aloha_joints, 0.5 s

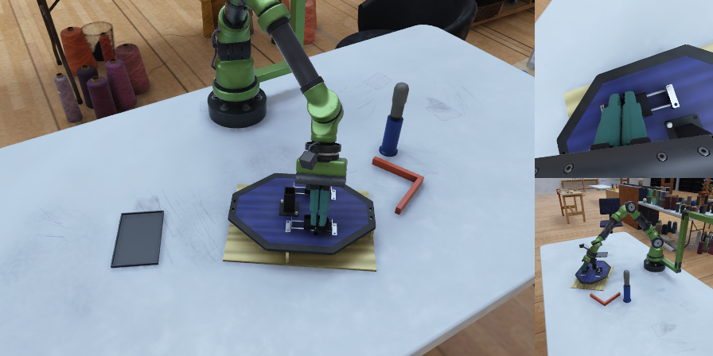R joints 21 35 24 101 -70 38 -103, 528 -80 84, 42 -29 -86, -67 -74 -8, 6. Camera 1015 -469 768, -64 36 -68, 49 87 -1
[0.358, 0.605, 0.419, 1.756, -1.216, 0.668, -1.798, 0.07]

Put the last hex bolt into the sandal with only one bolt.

[0.355, 0.602, 0.415, 1.766, -1.221, 0.661, -1.784, 0.00]
